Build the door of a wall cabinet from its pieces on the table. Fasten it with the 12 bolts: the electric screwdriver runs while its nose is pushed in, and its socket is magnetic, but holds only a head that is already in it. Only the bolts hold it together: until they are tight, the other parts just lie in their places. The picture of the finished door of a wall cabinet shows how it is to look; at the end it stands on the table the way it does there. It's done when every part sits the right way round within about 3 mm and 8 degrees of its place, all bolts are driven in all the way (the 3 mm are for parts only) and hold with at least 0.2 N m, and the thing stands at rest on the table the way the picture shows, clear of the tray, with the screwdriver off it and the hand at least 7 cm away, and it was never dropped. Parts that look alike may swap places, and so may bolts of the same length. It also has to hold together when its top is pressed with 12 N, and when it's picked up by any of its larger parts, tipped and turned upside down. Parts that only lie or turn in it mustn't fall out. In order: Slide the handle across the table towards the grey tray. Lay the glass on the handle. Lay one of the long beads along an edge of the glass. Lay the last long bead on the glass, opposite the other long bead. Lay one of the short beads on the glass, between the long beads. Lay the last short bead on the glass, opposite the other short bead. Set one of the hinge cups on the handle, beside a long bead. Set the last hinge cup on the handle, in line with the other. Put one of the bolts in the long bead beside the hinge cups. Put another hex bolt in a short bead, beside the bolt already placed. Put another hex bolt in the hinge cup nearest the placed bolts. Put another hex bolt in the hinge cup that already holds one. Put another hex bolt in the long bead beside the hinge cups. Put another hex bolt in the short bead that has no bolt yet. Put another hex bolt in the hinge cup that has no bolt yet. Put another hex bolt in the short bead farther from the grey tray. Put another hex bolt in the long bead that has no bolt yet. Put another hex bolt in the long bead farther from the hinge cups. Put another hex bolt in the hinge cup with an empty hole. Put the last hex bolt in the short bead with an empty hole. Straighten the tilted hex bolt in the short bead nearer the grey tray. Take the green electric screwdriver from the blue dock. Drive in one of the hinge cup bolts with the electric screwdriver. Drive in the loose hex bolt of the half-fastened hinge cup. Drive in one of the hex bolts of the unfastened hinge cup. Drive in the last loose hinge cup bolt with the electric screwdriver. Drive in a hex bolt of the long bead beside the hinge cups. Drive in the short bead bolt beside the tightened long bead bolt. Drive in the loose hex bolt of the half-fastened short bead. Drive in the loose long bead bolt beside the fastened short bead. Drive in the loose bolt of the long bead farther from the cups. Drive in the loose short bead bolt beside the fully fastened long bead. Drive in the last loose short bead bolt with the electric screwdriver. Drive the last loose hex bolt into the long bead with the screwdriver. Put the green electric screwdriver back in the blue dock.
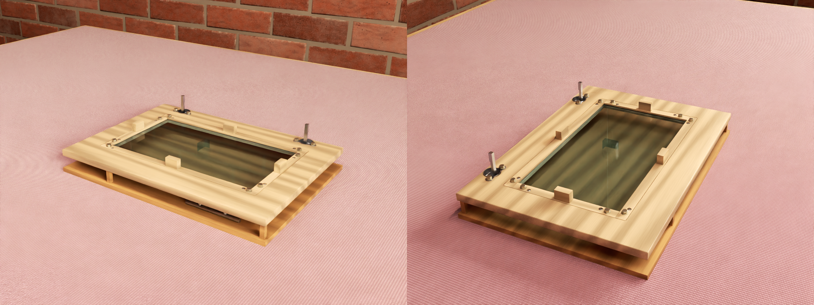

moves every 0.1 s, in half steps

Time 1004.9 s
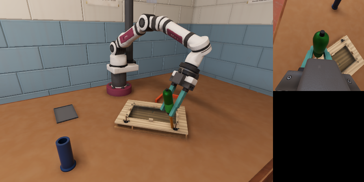C524 R526573363459588476438492578032

hold
hold
hold
hold
hold
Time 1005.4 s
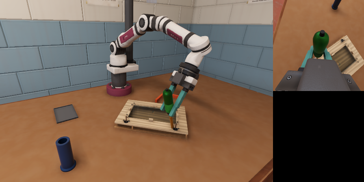C524 R526573363459588477438492578032

hold
hold
hold
hold
hold
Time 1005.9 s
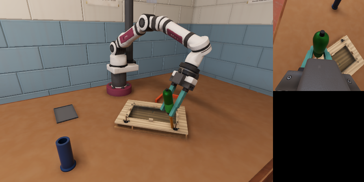C524 R526573363459588477438492578032

hold
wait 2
R502500500
R500496498
R500494498500500500500
R498496500
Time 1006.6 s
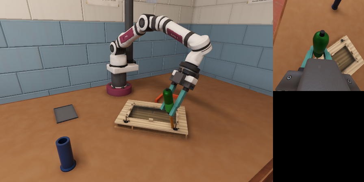C524 R526572363459588477438492578032

hold
R498498500
hold
R500500502
hold
R502500502
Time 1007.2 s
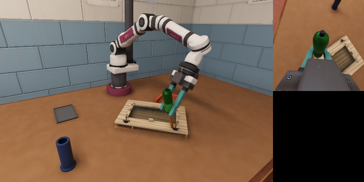C524 R526572363459588477438492578032

R502502500
hold
R502504500
hold
R502506500
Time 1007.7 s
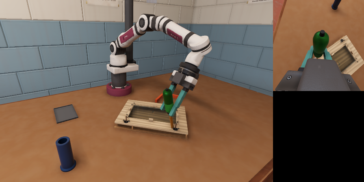C524 R526572363459588477438492578032

hold
hold
hold
hold
hold
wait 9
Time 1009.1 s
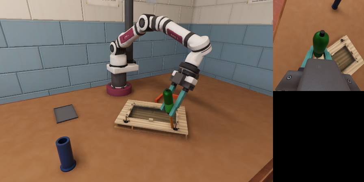C524 R526573363459588477438491578032

hold
hold
hold
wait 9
R500498500
R500494498
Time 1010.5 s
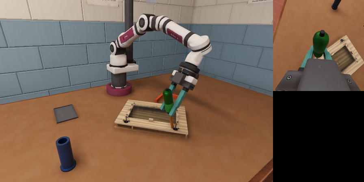C524 R526572363459588477438491578032

hold
R500494500
R500490500
R500488500
R500488500
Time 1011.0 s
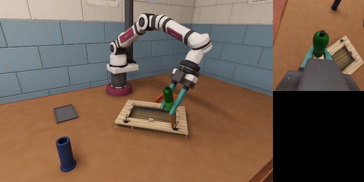C524 R526571363459588477438492578032

R503486503495500503500
R510484510488500510500
R517486518482500515500
R518486520480500516500
R516488520480500518500
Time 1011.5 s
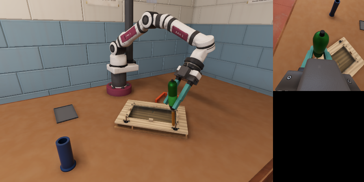C524 R529567367450579465439496579032

R516488522480500518500
R518490522480500518500
R518490522480500516500
R514494519482502515500
R508496510
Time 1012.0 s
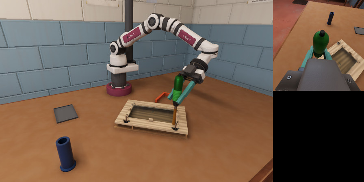C524 R533565372440565453439501579032

hold
hold
hold
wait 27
R501500496502496500500
R499504485511488496500
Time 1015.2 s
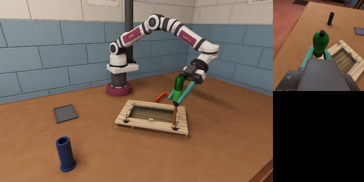C524 R534565371440564453438500579032

R497508475520480494500
R496510471524476493500
R498510471524474493500
R500510471524474493500
R501510476520478494500
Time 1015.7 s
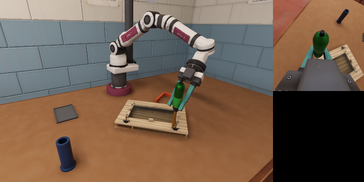C524 R533568363454578457422488561032

R503508488511486496500
R502504498
hold
R500500500
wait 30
R500500502
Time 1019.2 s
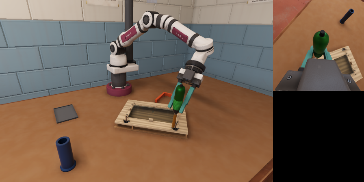C524 R533569362457580458419487558032

R499500504
R500500502
R500502502
hold
R500502500
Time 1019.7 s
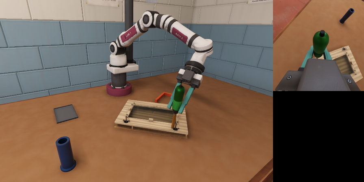C524 R533570363457580457419487558032

R502502500
R502502502
R502502502
hold
R500502500
R500502500
R500504500
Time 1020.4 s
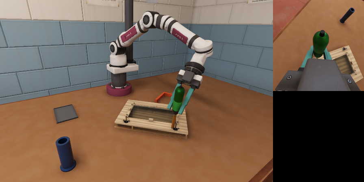C524 R533571363457580458419487558032

R500504502
hold
hold
hold
hold
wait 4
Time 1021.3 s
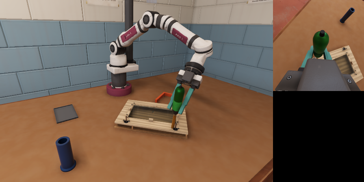C524 R533571363457580457419487558032

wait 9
R500502500
R500500500
R501498504496500499500
R502498509492500500500
R502496511490500500500
R502496511492502500500
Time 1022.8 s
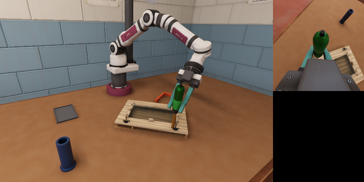C524 R533570364457578454419489558032

R502496511492502500500
R502496511492500500500
R502498511492500500500
R502498511492502500500
R502498509492500500500
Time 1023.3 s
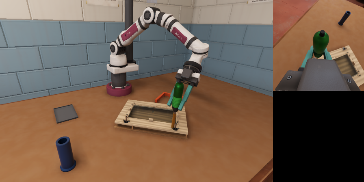C524 R534569367455572447420494559032

R502498509492500500500
R502500511492500500500
R504500511492500500500
R504500509492500500500
R502500509492502500500
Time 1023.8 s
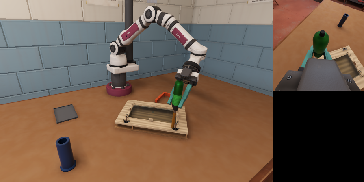C524 R534569370454566441419497559032

R502500509492502498500
hold
R502502502
hold
hold
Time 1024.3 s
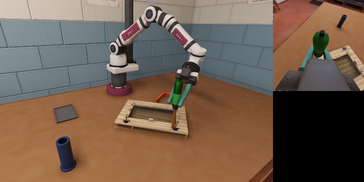C524 R534569371454564438420499560032

hold
hold
hold
hold
hold
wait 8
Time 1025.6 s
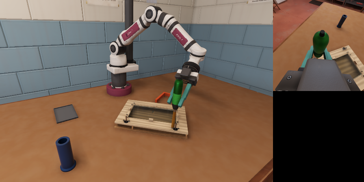C524 R534569371454564438420499560032

hold
hold
hold
hold
hold
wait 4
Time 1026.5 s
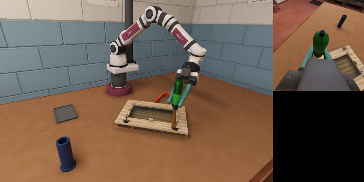C524 R534569371454564438420499560032

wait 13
R502502500
R502502502
R501502504
hold
R500502500
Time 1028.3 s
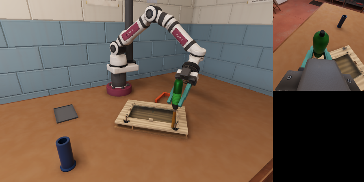C524 R534569371454563438420500560032

R502502498
R504502501
hold
R502502502
hold
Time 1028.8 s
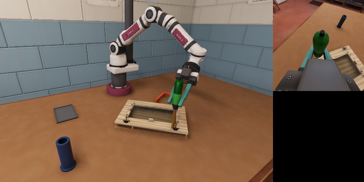C524 R534569371453563438420499560032

hold
hold
hold
hold
hold
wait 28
